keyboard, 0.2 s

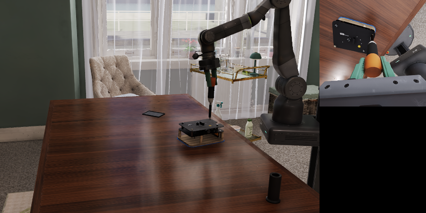R 261 378 1749, 16 98 -15, 69 0 72, 37. Base. Camera 1403, 0 27 96, 100 -1 0

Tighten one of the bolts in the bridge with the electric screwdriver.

> f1 x10
